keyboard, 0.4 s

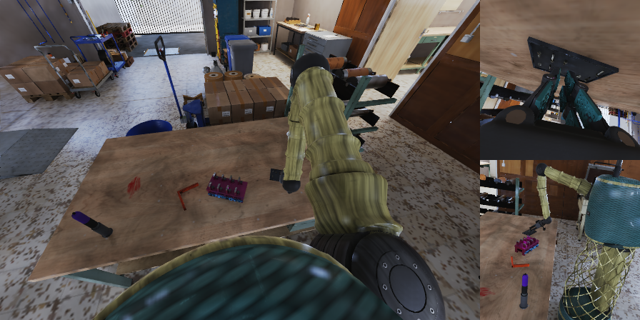R 282 806 628, 13 65 75, -99 0 17, 12. Base. Head -27 47. Camera 1617, 0 73 68, 100 0 0

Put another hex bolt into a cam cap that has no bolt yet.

> f4 w1
